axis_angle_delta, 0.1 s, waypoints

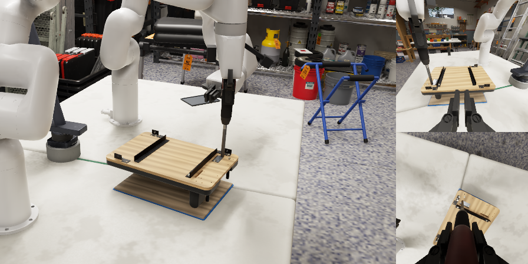R 501 -19 281, 3 2 -100, 26 -97 -1, 33. L 419 172 203, -26 -95 -18, -97 26 0, 8. Camera 670 -1010 610, -22 89 -40, 96 26 5

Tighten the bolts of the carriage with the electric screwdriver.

right position: 0.0 0.0 0.0; rotation: 0.10 0.27 -0.96 0.5; gripper: 0.0
left position: 0.0 0.0 0.0; rotation: 0.92 0.37 0.12 0.1; gripper: 0.9
